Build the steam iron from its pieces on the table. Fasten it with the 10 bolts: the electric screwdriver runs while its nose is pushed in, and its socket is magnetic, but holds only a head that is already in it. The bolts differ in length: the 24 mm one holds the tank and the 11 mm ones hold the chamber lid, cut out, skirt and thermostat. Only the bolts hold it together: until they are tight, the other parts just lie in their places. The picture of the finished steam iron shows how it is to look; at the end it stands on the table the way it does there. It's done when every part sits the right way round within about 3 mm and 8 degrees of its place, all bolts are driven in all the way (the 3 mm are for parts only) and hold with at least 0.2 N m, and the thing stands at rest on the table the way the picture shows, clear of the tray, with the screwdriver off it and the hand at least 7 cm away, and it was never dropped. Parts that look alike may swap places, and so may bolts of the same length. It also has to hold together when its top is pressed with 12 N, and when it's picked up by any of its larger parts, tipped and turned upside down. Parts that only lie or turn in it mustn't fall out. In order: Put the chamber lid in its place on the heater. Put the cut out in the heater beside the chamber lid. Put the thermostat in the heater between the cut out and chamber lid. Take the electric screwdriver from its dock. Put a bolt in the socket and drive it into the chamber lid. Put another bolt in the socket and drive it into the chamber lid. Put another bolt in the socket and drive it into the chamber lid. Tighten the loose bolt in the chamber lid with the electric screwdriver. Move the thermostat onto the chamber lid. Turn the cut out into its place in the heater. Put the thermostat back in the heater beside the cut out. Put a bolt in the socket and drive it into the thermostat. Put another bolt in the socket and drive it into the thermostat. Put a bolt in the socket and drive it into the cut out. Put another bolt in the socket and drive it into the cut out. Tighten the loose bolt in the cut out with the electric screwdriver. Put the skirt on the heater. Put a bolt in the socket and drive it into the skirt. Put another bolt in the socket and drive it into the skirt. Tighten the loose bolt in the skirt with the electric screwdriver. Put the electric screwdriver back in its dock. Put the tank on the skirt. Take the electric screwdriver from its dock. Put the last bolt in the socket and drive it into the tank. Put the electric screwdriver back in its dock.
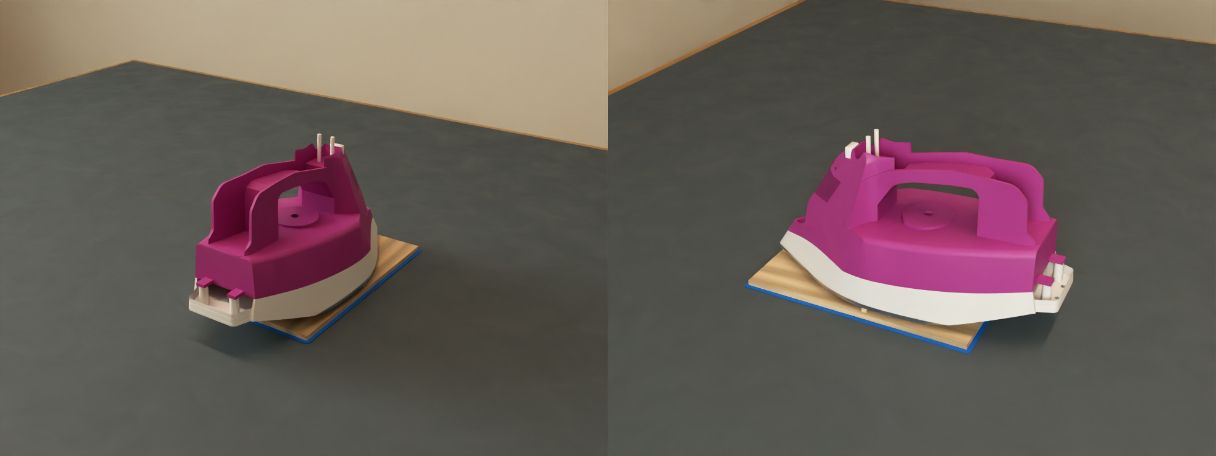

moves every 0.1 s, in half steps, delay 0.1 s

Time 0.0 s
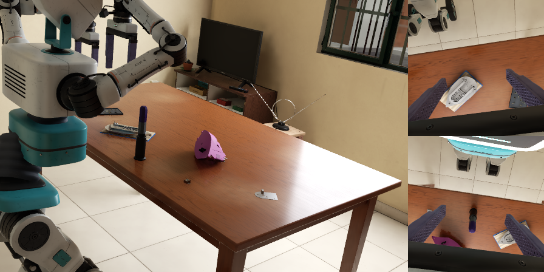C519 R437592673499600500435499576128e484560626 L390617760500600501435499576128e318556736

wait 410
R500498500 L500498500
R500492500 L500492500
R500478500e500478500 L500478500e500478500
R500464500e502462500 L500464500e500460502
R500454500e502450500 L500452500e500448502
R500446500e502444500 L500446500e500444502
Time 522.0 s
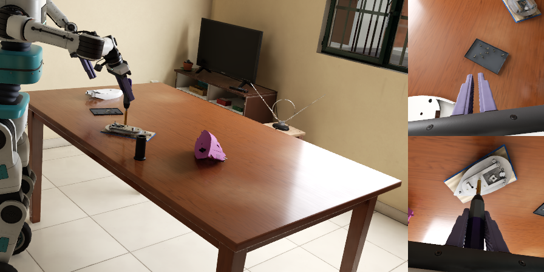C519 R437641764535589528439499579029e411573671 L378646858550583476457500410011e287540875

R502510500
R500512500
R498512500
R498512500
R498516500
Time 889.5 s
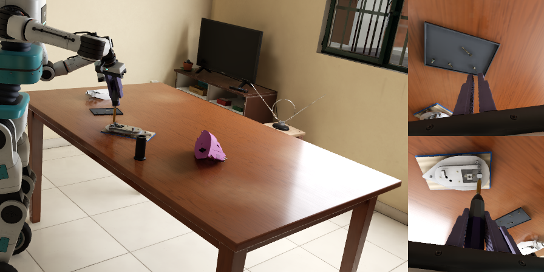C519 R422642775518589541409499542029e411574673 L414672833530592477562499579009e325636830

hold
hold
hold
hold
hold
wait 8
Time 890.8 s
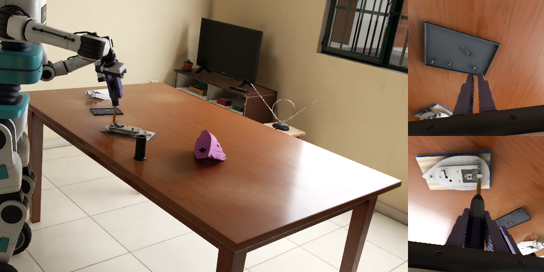C519 R422642775518589541409499542029e411574673 L414672833530592477562499579009e325636830

hold
hold
hold
hold
hold
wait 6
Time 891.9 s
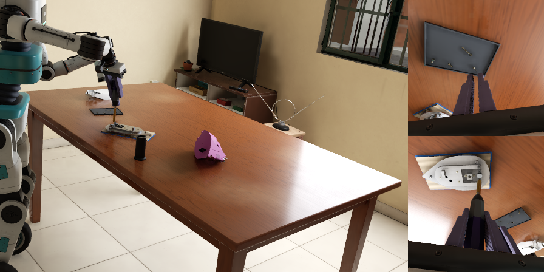C519 R422642775518589541409499542029e411574673 L414672833530592477562499579009e325636830

hold
hold
hold
hold
hold
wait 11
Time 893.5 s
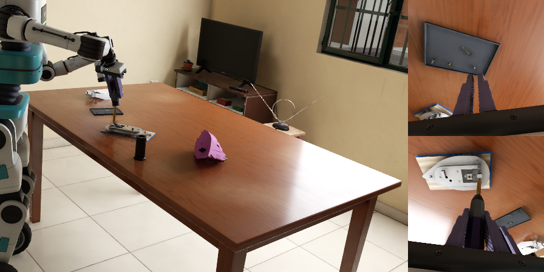C519 R422642775518589541409499542029e411574673 L414672833530592477562499579009e325636830

hold
hold
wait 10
R500500500 L500504500
R500502502 L504512496
R498504502 L509520493
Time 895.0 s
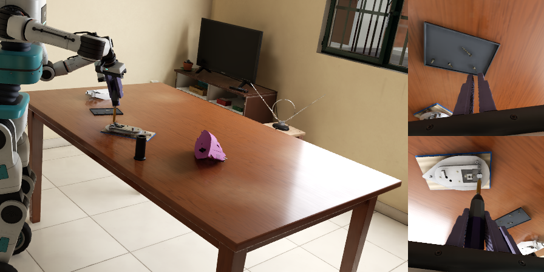C519 R422642775518589541409499542029e411574673 L414672833531592477562499579009e325636830

R500506500 L513526491
R500504500 L511528493
R500502500 L505524494
L500518498
R500502500 L500510500
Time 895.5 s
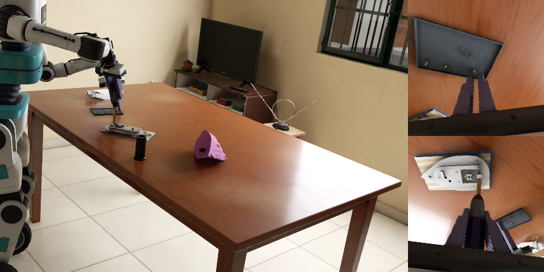C519 R422643776518589541409499542029e411575674 L416679831530593477562499579009e326636829

hold
hold
L500500500500500500491
hold
R498500498
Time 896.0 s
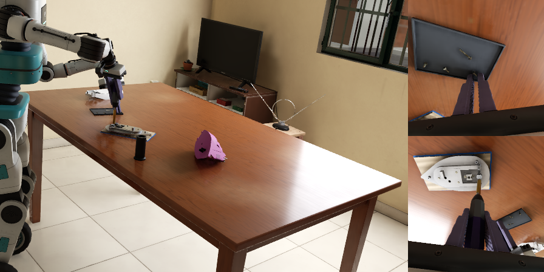C519 R422644776518589541409499542029e411575674 L416680831530592477562499579009e325637828

hold
hold
R500500500
hold
R500500502
